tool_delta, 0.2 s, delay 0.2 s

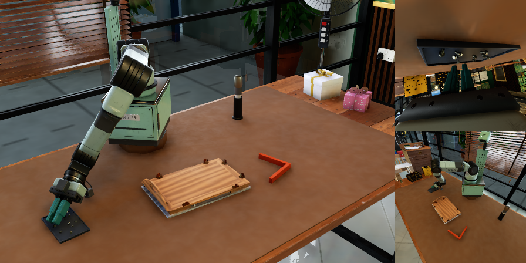R -451 845 1111, -33 54 -77, 92 0 -39, 12. Camera 875, -1 45 89, 100 2 0

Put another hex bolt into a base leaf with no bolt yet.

R504500503
